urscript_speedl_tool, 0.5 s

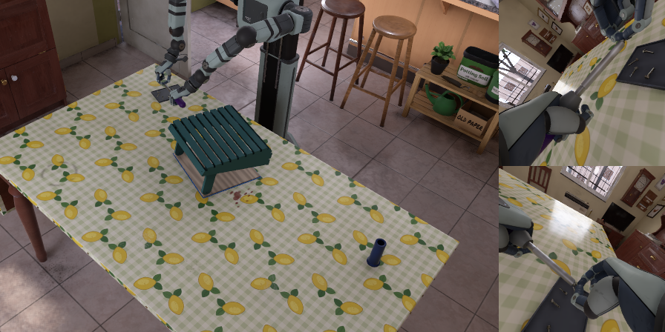R -313 1383 2002, 12 94 -31, -88 -4 -47, 0, tips 15 35 90, 16 45 91, 5 38 52, -8 36 47. L -252 1412 1875, -18 98 -7, 92 20 33, 0, tips 30 -52 87, 16 -29 60, 4 -28 59, -7 -25 56. Base. Camera 1449, 5 69 73, 100 -7 0

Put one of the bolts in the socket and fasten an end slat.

speedl(in_tool([0.004, -0.002, -0.001, 0.00, 0.00, 0.00]), a=5) # right
rq_move(255) # right
set_thumb([0.000, 0.000, 0.000]) # right
set_index([0.000, 0.000, 0.000]) # right
set_middle([0.000, 0.000, 0.000]) # right
set_ring([0.000, 0.000, 0.000]) # right
speedl(in_tool([0.000, 0.000, 0.000, 0.00, 0.00, 0.00]), a=5) # left
rq_move(255) # left
set_thumb([0.000, 0.000, 0.000]) # left
set_index([0.000, 0.000, 0.000]) # left
set_middle([0.000, 0.000, 0.000]) # left
set_ring([-0.002, 0.000, 0.000]) # left
set_base([0.000, 0.000, 0.000])
